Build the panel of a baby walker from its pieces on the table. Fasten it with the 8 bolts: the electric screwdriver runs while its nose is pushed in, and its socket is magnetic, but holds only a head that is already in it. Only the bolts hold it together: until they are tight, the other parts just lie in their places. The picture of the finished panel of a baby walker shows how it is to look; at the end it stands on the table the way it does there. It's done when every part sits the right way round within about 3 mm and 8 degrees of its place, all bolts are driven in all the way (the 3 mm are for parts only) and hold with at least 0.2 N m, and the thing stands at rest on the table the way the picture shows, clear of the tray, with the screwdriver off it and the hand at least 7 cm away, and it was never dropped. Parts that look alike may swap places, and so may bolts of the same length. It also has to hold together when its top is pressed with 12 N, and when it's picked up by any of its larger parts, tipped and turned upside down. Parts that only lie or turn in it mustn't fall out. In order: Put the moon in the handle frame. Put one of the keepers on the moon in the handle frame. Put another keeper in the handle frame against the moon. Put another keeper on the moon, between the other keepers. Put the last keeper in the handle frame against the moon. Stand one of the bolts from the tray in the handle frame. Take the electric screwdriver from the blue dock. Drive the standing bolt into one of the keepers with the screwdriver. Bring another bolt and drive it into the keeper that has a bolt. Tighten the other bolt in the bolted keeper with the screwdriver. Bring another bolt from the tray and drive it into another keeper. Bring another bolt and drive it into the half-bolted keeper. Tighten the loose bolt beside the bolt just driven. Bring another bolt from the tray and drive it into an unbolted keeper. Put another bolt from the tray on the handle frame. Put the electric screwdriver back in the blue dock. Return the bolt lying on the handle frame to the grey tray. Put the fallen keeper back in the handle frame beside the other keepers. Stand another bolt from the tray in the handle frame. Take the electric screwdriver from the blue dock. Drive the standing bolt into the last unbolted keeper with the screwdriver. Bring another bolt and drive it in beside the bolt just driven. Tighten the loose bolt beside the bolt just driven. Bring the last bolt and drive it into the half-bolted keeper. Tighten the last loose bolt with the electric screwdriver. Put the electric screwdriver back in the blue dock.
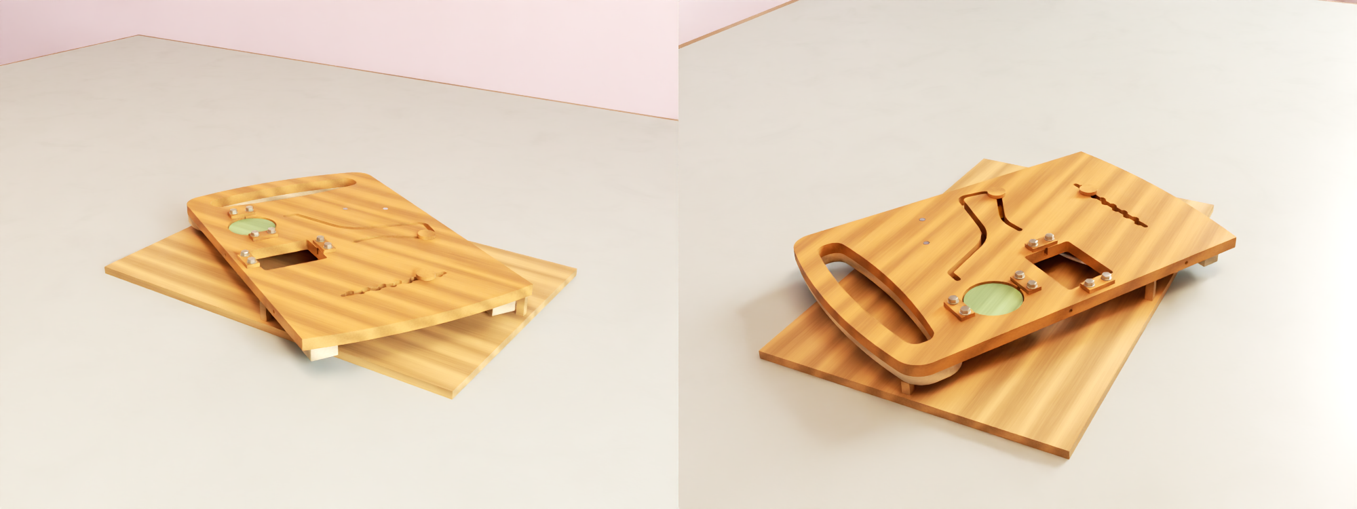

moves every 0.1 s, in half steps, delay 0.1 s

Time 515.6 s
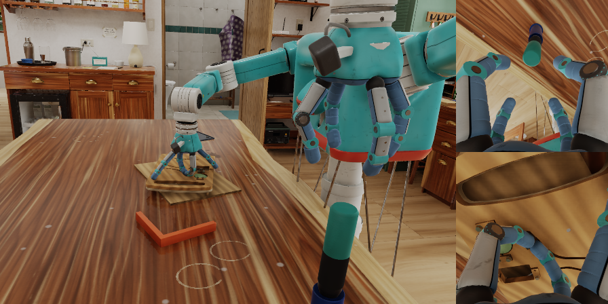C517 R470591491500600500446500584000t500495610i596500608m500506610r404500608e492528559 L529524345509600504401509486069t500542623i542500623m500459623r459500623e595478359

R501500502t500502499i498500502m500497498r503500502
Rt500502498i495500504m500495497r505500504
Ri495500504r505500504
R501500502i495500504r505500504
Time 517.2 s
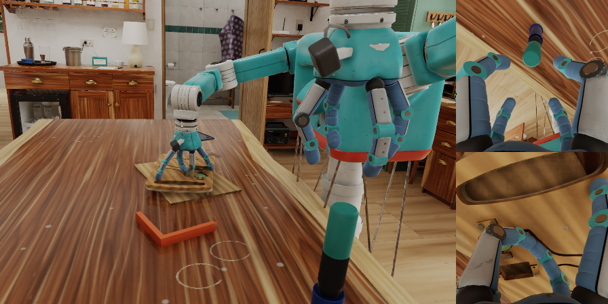C517 R469589491500600500446500584000t500496610i581500619m500504609r419500619e491527559 L529524345509600504401509486069t500542623i542500623m500459623r459500623e594478359

hold
Rr502500501
Rr501500501
hold
hold
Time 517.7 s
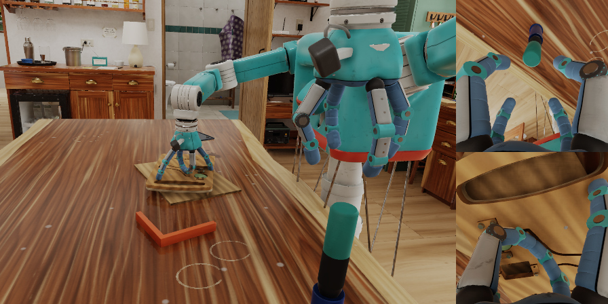C517 R469589491500600500446500584000t500496610i581500619m500504609r419500619e491527559 L529524345509600504401509486069t500542623i542500623m500459623r459500623e595478359

hold
hold
hold
R500500500i499500500m500497498r501500500
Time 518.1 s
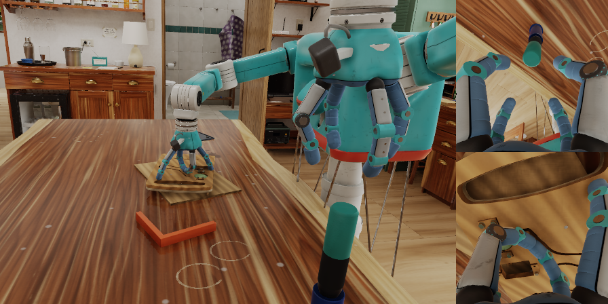C517 R469589491500600500446500584000t500496610i580500620m500504610r420500620e491527559 L529524345509600504401509486069t500542623i542500623m500459623r459500623e595478359

Ri501500500r499500500
R500498500i501500500r499500499
Rr499500499
hold
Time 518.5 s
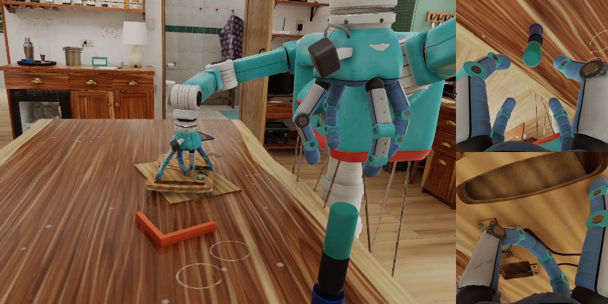C517 R469589491500600500446500584000t500497610i582500619m500504609r419500619e491527559 L529524345509600504401509486069t500542623i542500623m500459623r459500623e595478359

Rm500498499r499500500
Rt500501499i501500499r498500499
Rt500501500i502500498r498500499
Ri503500498m500499500r497500498
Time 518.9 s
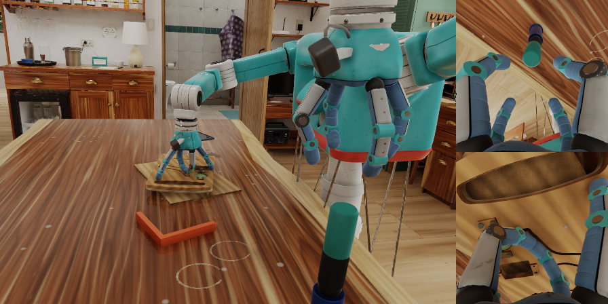C517 R469589491500600500446500584000t500496610i583500618m500504610r417500618e491527559 L529524345509600504401509486069t500542623i542500623m500459623r459500623e595478359

Ri504500498r497500498
Ri503500498r497500498
Ri502500499r497500499
Ri502500499r498500499
Ri502500499r499500499
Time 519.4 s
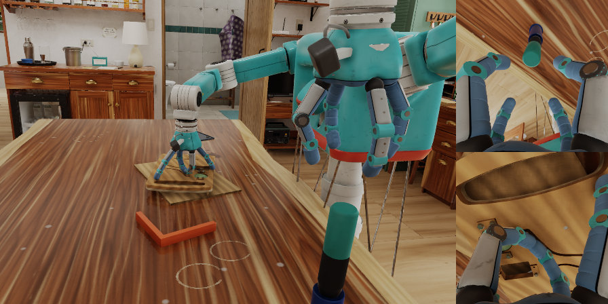C517 R469590491500600500446500584000t500496611i587500616m500504610r412500615e491527559 L529524345509600504401509486069t500542623i542500623m500459623r459500623e595478359

Ri501500499r497500497
Ri503500498
Ri502500498
Ri501500499r495500496
Ri501500499
Ri499500500
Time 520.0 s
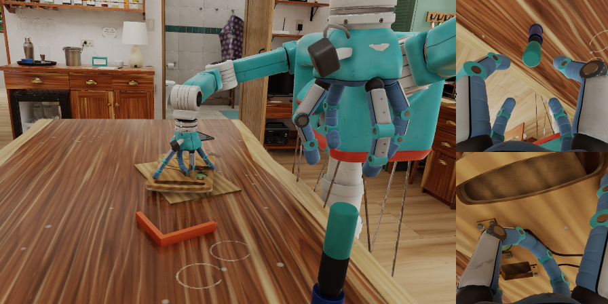C517 R469590491500600500446500584000t500496611i589500614m500504610r411500615e491527559 L529524345509600504401509486069t500542623i542500623m500459623r459500623e595478359

Ri499500500
Rr496500497
Ri501500500
hold
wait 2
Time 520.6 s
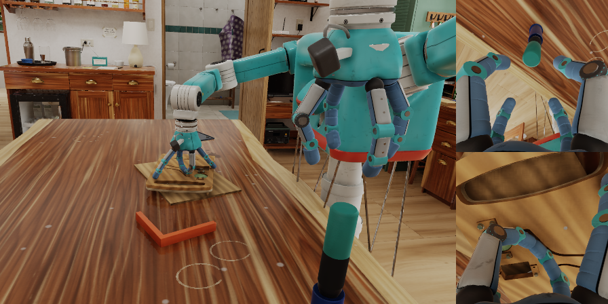C517 R469589491500600500446500584000t500496611i590500613m500504610r408500612e491527559 L529524345509600504401509486069t500542623i542500623m500459623r459500623e595478359

Ri500500499
Ri501500499
Ri500500499
Ri500500501
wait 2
Ri499500500
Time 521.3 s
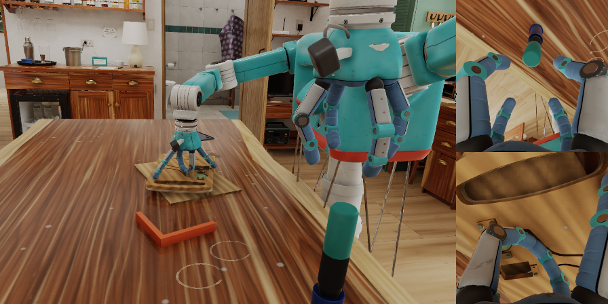C517 R469590491500600500446500584000t500496611i589500614m500504610r408500612e491527559 L529524345509600504401509486069t500542623i542500623m500459623r459500623e595478359

Ri501500499
Ri501500499
hold
hold
hold
hold
Ri499500500
hold
hold
hold
Ri501500500
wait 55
R502492499
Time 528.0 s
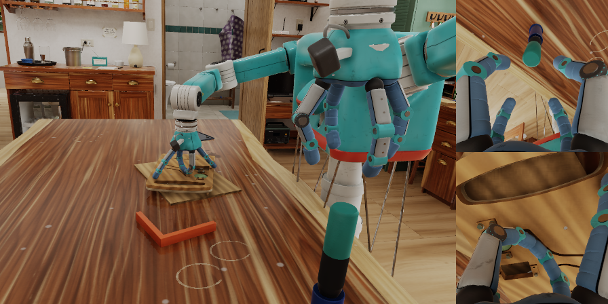C517 R469590491500600500446500584000t500496611i590500614m500504610r408500612e491527559 L529524345509600504401509486069t500542623i542500623m500459623r459500623e595478359

R502488499
R500482500
R501478502
R506476504t500500499m500499500
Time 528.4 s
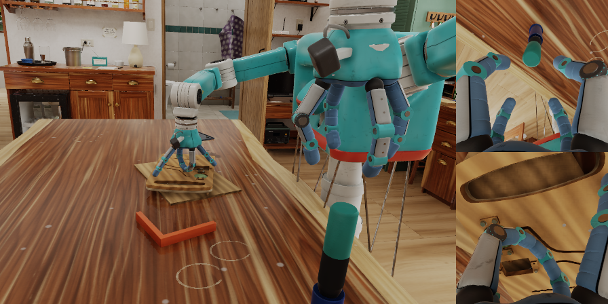C517 R469587491500600500446500584000t500496611i590500614m500504610r408500612e491525559 L529524345509600504401509486069t500542623i542500623m500459623r459500623e594478359

R509476510t500499500i503500498m500500501r498500498
R513478515t500494501i505500496m500506501r497500497
R514480516t500494501i505500495m500507501r497500497
R510486511t500495500r498500498
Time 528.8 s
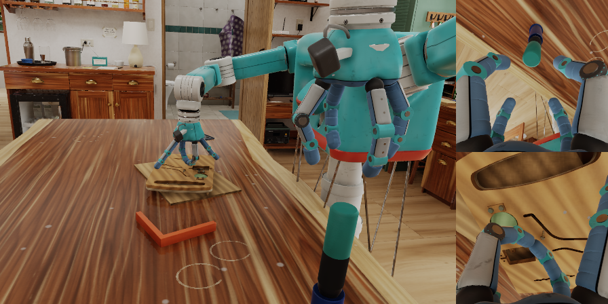C517 R471583493500600500446500584000t500493611i594500611m500506611r408500612e490524562 L529524345509600504401509486069t500542623i542500623m500459623r459500623e594478359

R504492505i503500497m500503500
Ri502500498r498500498
Ri502500498r498500498
hold
Ri502500498
Ri504500496
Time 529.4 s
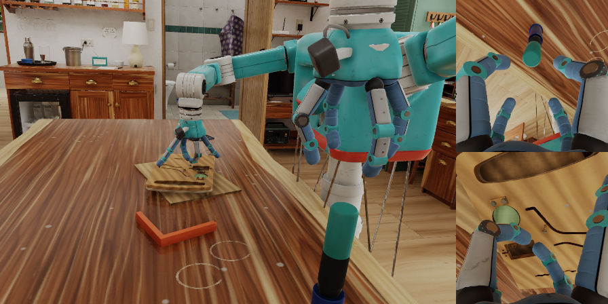C517 R472582494500600500446500584008t500489611i592500612m500511611r410500614e490523564 L529524345509600504401509486069t500542623i542500623m500459623r459500623e594478359

R503496501r496500497
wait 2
Rr497500497
Rr497500497
Rr497500497
hold
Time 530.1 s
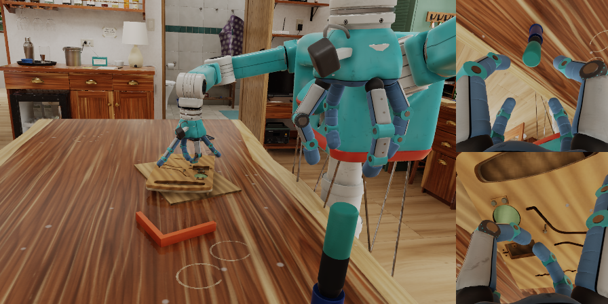C517 R472582494500600500446500584008t500489611i592500612m500511611r407500611e490523564 L529524345509600504401509486069t500542623i542500623m500459623r459500623e595478359

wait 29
R500496500500502500500
R499496498500516500500
R499496498500532500500
R499498498500550500500
R497498499500566500500
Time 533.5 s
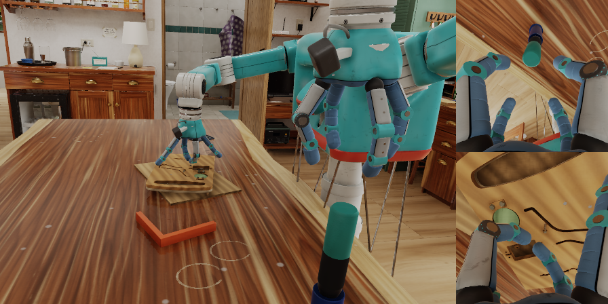C517 R472582494500600500457500590008t500489611i592500612m500511611r407500611e490523564 L529524345509600504401509486069t500542623i542500623m500459623r459500623e595478359

R496498499500572500500
R496496499501572502500
R496498499501572502500
R496498499500572500500
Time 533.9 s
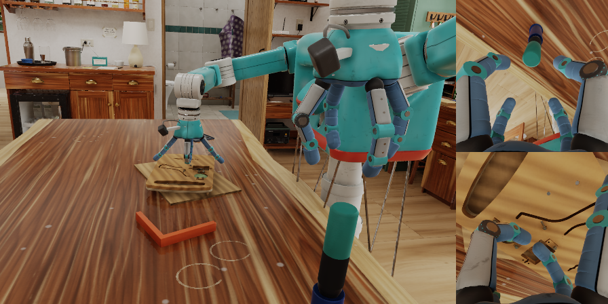C517 R471582493500600500508500600008t500489611i592500612m500511611r407500611e490525563 L529524345509600504401509486069t500542623i542500623m500459623r459500623e595478359

R497498499500572500500
R499498498500572500500e505516496
R499498498500572500500
R497498499500572500500
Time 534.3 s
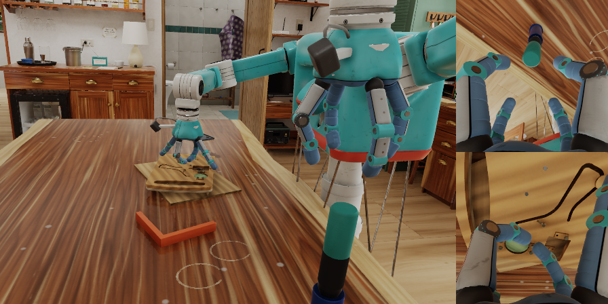C517 R470583493500600500565500576008t500489611i592500612m500511611r407500611e491528562 L529524345509600504401509486069t500542623i542500623m500459623r459500623e595478359

R496498499500572500500
R496498499500572500500
R495498497501572502500
R497498497501572502500
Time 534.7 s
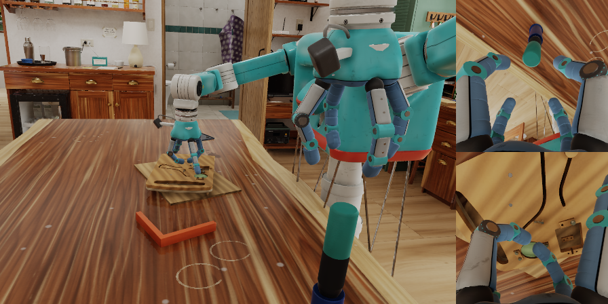C517 R469583493500600500593500538008t500489611i592500612m500511611r407500611e492530561 L529524345509600504401509486069t500542623i542500623m500459623r459500623e595478359

R497498499500564500500
R498498501500554500500
R500498500500540500500
R499498498500524500500
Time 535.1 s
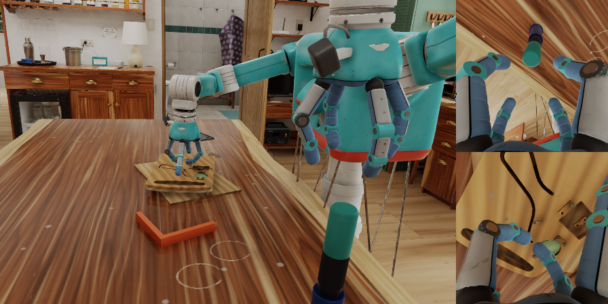C517 R468583492500600501599501490008t500489611i592500612m500511611r407500611e493531560 L529524345509600504401509486069t500542623i542500623m500459623r459500623e595478359

R499496498500510500500
R502496499
hold
hold
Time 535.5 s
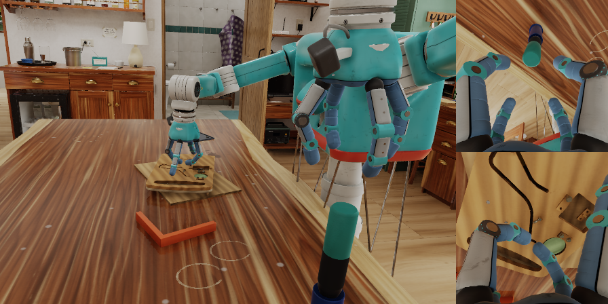C517 R468583492500600501598500479008t500489611i592500612m500511611r407500611e493532560 L529524345509600504401509486069t500542623i542500623m500459623r459500623e595478359

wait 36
R501500504
R501504508502502499500
R500512513504502499500
R499520515506500500500
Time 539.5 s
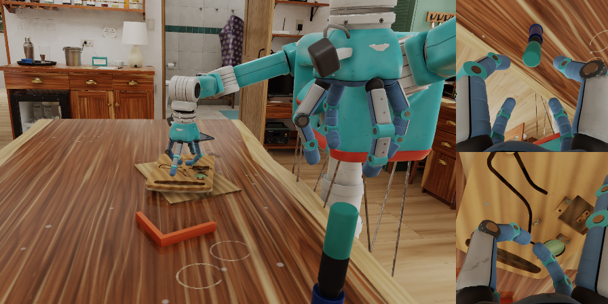C517 R468584493500600501598500478008t500489611i592500612m500511611r407500611e493532560 L529524345509600504401509486069t500542623i542500623m500459623r459500623e595478359

R498522513
R500516506
R501510502
R502506499
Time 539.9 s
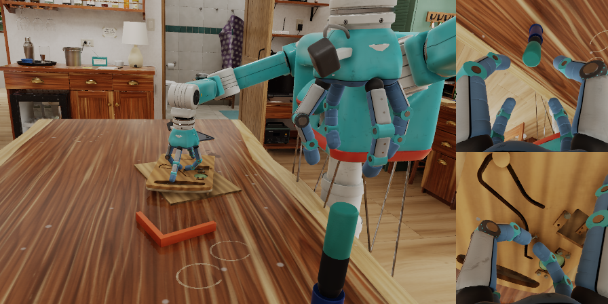C517 R467589496500600504598501478008t500489611i592500612m500511611r407500611e494534561 L529524345509600504401509486069t500542623i542500623m500459623r459500623e595478359

R502504499
R503502501
R503500501
hold
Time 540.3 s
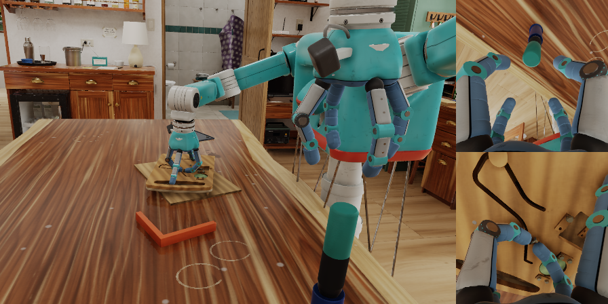C517 R467591496500600504598501478007t500489611i592500612m500510611r407500611e494535561 L529524345509600504401509486069t500542623i542500623m500459623r459500623e595478359

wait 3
Rm500501501
Rt500502501m500498501
Rt500504501m500496501
R500500500t500503500
Rt500498500m500495500
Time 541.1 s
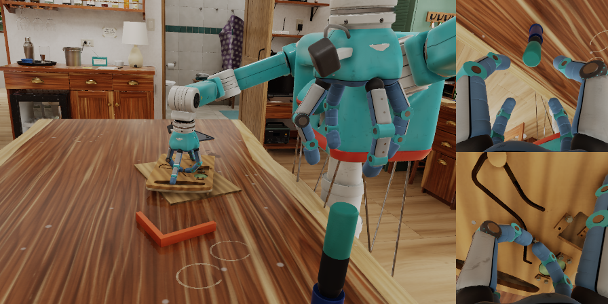C517 R468591496500600504598501478002t500492611i592500612m500508611r407500611e494535561 L529524345509600504401509486069t500542623i542500623m500459623r459500623e595478359

Rt500501500m500499500
Rt500503499i503500497m500498498r498500498
Rt500504498i499500500m500497497r501500501
Ri498500502r503500503
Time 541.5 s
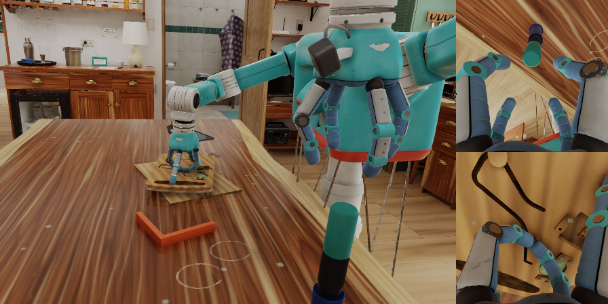C517 R467591496500600504598501478000t500494610i592500612m500505610r407500611e494535561 L529524345509600504401509486069t500542623i542500623m500459623r459500623e595478359

Rt500502499i497500502r504500504
Ri498500501r505500504
Ri498500501r505500504
Ri496500503r505500504
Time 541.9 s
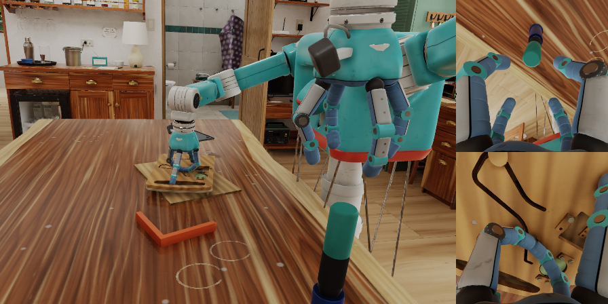C517 R467591495500600504598501478000t500496609i588500615m500503608r408500612e494535561 L529524345509600504401509486069t500542623i542500623m500459623r459500623e595478359

Ri494500504m500498499
Ri495500503
Ri498500501
Ri498500501r501500501
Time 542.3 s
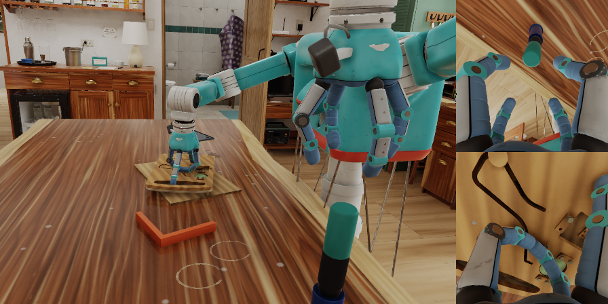C517 R467591495500600504598501478000t500496609i585500617m500504609r412500616e494535561 L529524345509600504401509486069t500542623i542500623m500459623r459500623e595478359

Ri496500502
hold
Ri495500503
hold
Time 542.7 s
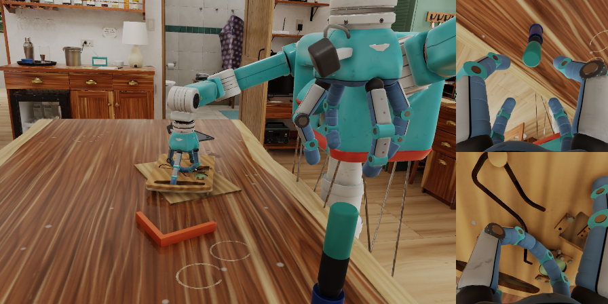C517 R467591495500600505598501478000t500496609i583500618m500504609r413500616e494535560 L529524345509600504401509486069t500542623i542500623m500459623r459500623e595478359

hold
hold
hold
hold
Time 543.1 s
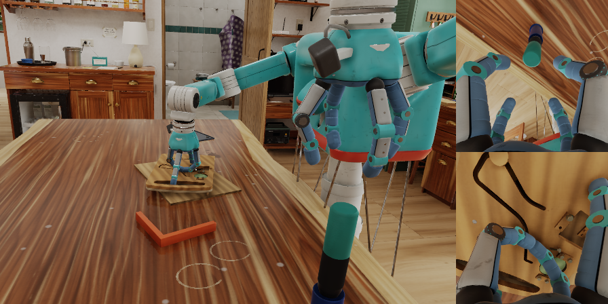C517 R467591495500600505598501479000t500496609i582500619m500504609r413500616e494534560 L529524345509600504401509486069t500542623i542500623m500459623r459500623e595478359

hold
hold
hold
hold
hold
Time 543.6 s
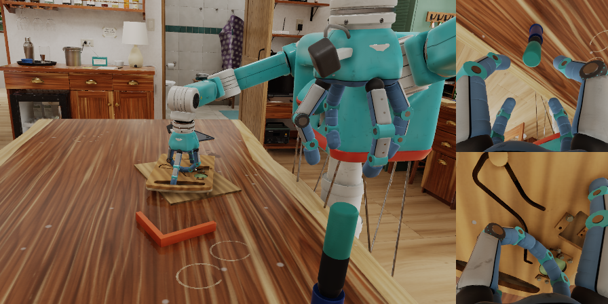C517 R467591495500600506598501478000t500496609i582500619m500504609r413500616e494534560 L529524345509600504401509486069t500542623i542500623m500459623r459500623e595478359

hold
hold
hold
hold
